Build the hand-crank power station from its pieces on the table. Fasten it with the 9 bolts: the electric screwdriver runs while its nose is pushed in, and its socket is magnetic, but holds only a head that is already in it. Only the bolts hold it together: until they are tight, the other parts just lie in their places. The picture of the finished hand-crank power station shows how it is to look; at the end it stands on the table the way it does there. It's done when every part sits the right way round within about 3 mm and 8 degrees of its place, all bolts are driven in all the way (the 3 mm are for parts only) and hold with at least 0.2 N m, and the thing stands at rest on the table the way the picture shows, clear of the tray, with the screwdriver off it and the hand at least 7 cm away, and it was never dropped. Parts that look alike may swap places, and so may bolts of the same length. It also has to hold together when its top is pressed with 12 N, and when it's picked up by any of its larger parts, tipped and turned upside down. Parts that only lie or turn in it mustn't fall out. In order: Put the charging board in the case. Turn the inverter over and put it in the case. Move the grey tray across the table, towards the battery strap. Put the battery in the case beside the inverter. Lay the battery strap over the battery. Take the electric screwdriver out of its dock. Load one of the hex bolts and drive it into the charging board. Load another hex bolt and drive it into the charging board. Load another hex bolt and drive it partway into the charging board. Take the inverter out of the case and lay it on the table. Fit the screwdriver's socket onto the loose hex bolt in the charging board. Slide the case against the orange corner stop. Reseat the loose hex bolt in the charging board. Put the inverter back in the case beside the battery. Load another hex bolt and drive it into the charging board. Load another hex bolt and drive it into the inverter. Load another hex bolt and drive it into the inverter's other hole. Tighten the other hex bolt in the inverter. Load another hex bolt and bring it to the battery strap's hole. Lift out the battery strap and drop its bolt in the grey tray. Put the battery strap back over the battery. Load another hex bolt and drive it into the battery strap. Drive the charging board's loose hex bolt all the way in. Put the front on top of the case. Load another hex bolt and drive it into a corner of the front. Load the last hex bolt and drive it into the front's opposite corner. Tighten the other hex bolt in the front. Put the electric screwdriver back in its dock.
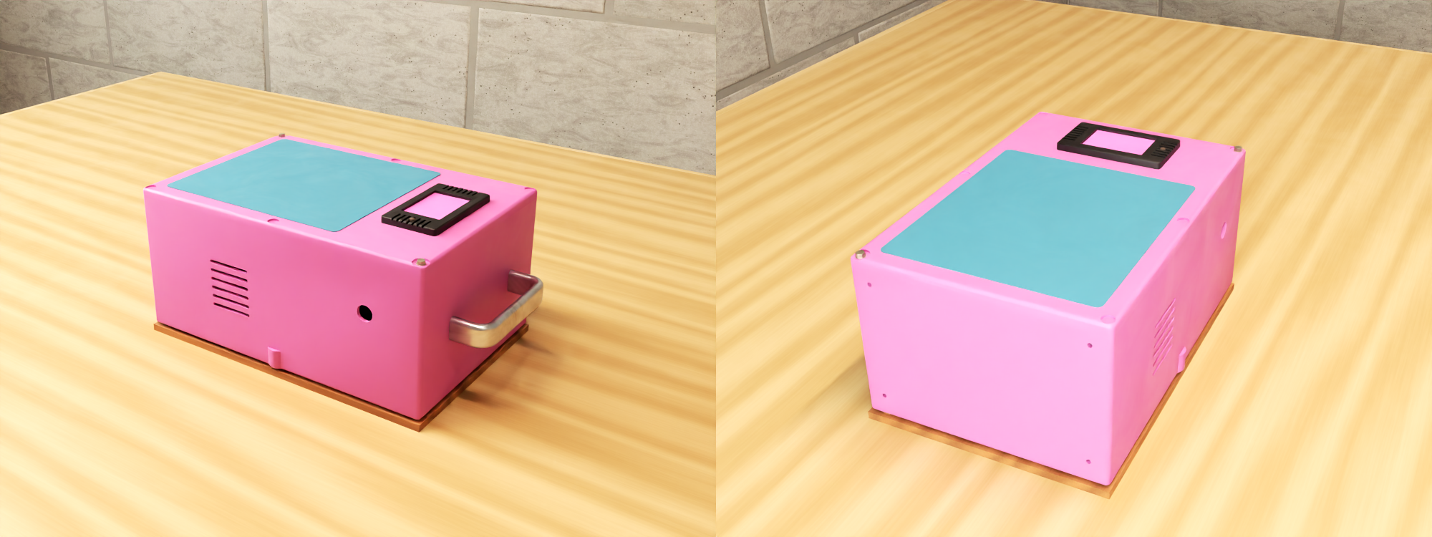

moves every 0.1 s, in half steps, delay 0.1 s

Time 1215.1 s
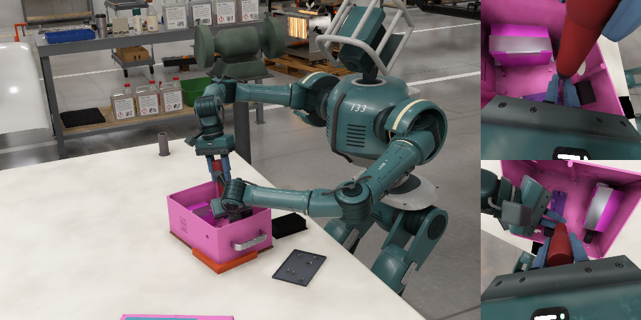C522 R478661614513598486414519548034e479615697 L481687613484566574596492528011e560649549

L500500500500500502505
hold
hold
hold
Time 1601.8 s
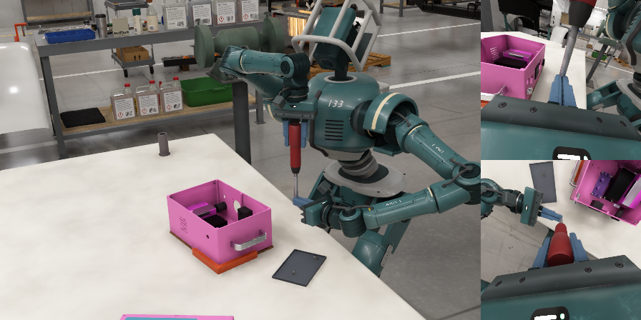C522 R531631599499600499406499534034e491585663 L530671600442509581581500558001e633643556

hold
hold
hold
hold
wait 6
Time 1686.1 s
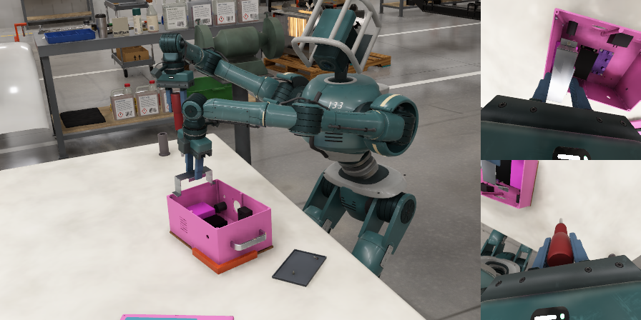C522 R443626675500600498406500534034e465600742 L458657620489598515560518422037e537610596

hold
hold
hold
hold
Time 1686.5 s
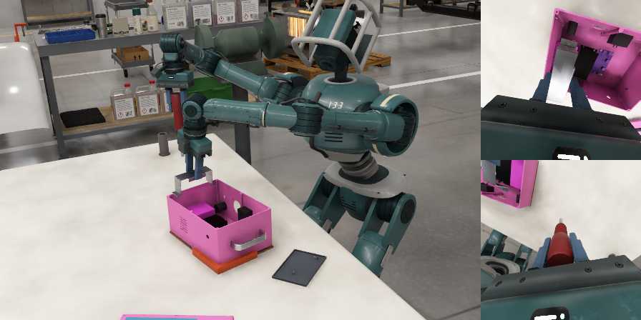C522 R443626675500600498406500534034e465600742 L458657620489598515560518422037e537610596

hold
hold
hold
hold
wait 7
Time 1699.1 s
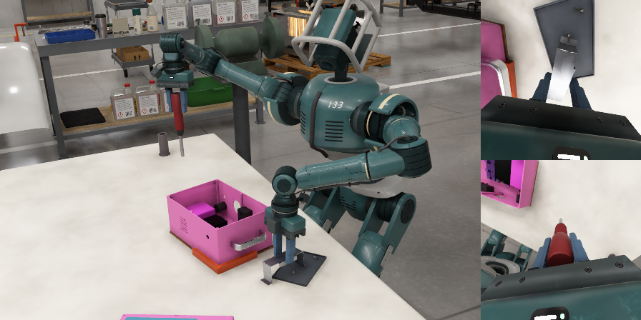C522 R443626675500600498406500534034e465600742 L518693559495600498559501419037e594622550

hold
hold
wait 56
L498500498
L494498496
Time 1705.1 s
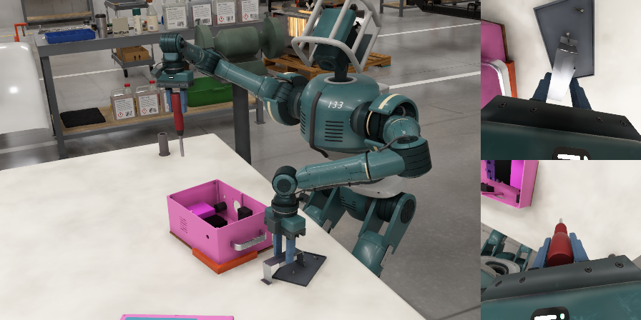C522 R443626675500600498406500534034e465600742 L518693559495600498559501419037e594622550

L492498496
L490498496
L490496494
L494492494
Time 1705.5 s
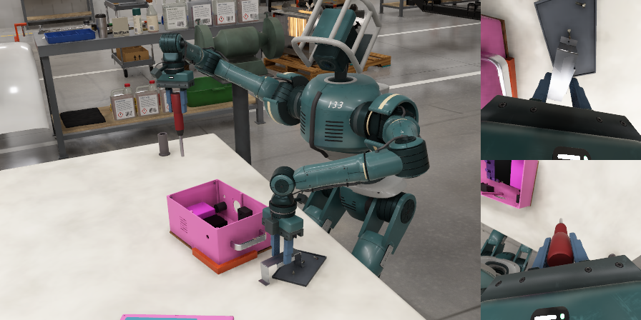C522 R443626675500600498406500534034e465600742 L517692558495600498559501419037e592622550

L496484496
L498474498
L498466500
L500462500
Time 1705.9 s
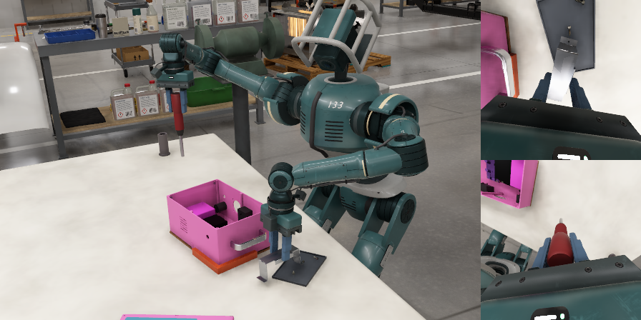C522 R443626675500600498406500534034e465600742 L516688557495600497559501419037e592621551

L500464500
L500472500
L502484500
hold
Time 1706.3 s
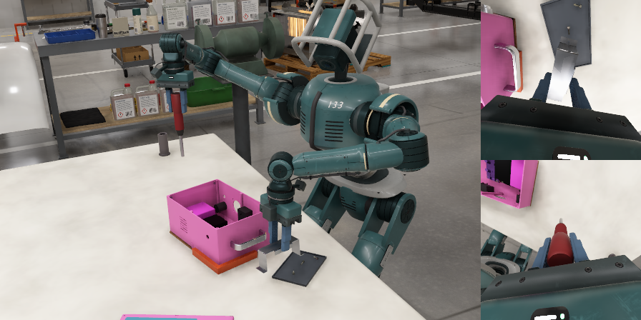C522 R443626675500600498406500534034e465600742 L516682557495600498559501419037e592618551

L500498500
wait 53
L504498498
L510500494
L523502487
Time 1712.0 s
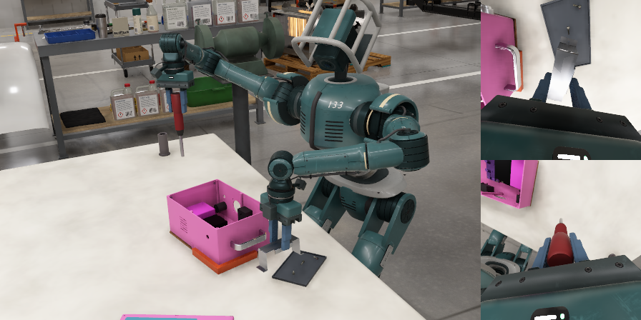C522 R443626675500600498406501534034e465600742 L516682557495600498559501419037e593618551

L537504477500498502500
L551504470
L559504468500498502500
L559508468500500502500
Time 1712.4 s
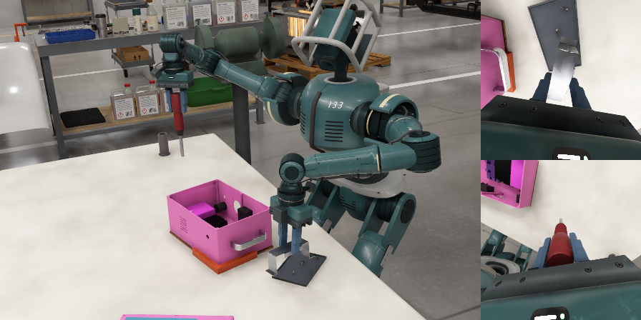C522 R443626675500600498406501534034e465600742 L523682553494600497560501420037e601619550

L551514472500500502500
L539522479500498502500
L522530489e522506501
L510532494
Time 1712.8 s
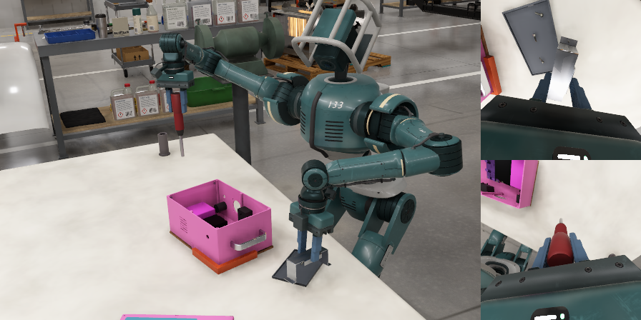C522 R443626675500600498406501534034e465600742 L534685547492600497560503420037e613621550

L504530498
L502522498
L500514500
hold
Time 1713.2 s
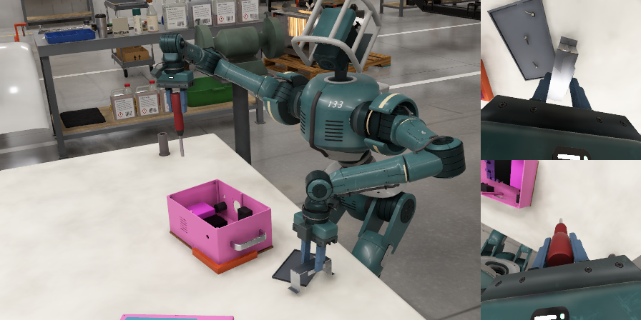C522 R443626675500600498406500534034e465600742 L535691546492600497560502420037e613623550

L498502500
hold
hold
hold
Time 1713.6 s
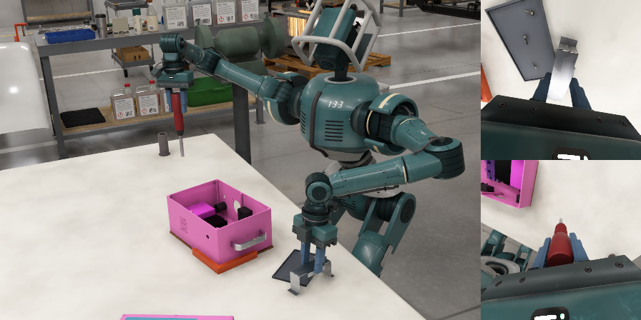C522 R443626675500600498406500534034e465600742 L535692546492600497560502420037e613623550

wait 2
L502500500
L502504500
hold
L500504500
hold
L500504500
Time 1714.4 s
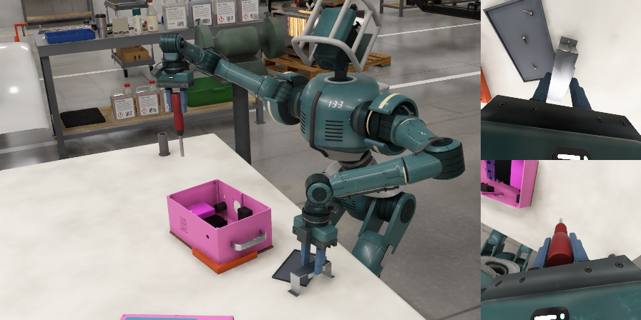C522 R443626675500600498406500534034e465600742 L535693546492600497560502420037e613623550

L500500500
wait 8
L500500500500500500516
hold
hold
hold
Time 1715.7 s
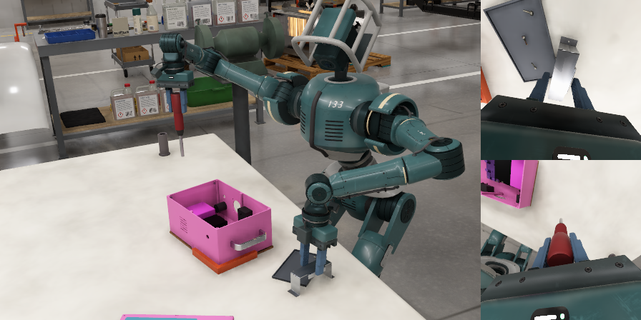C522 R443626675500600498406500534034e465600742 L535693546492600497560502420048e613623550

hold
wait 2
L500496500500502498500
L500492500502502496500
L498488500502500492500
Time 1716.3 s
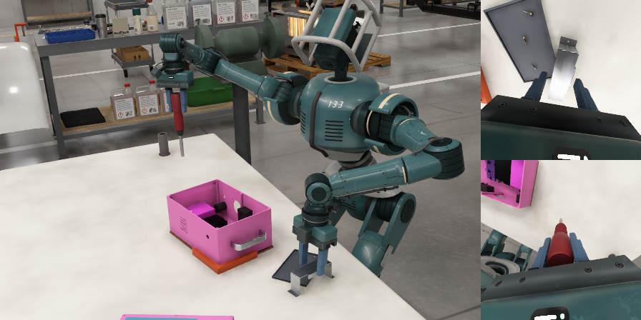C522 R443626675500600498406500534034e465600742 L535693546493600497560502420053e613623550

L498486500502500490500
L498488500504502492500
L500492500504500494500
hold
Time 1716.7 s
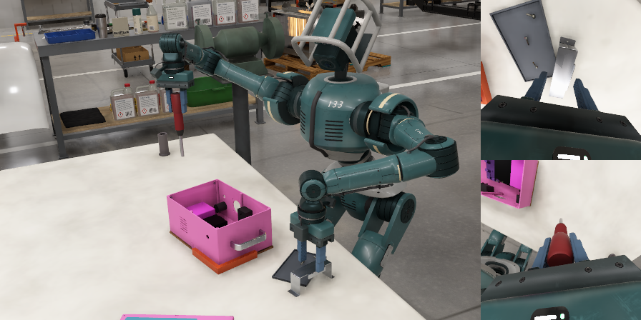C522 R443626675500600498406500534034e465600742 L535690546499600500559501420053e609622549

hold
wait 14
L502502500
L502506500
L502512500
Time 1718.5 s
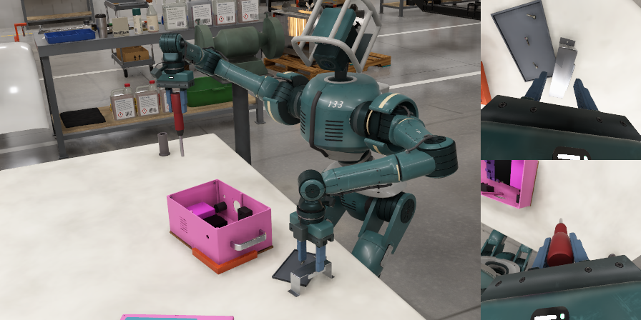C522 R443626675500600498406500534034e465600742 L535690546500600500560501420053e609622549

L502514500
L502510498
L502506498
hold
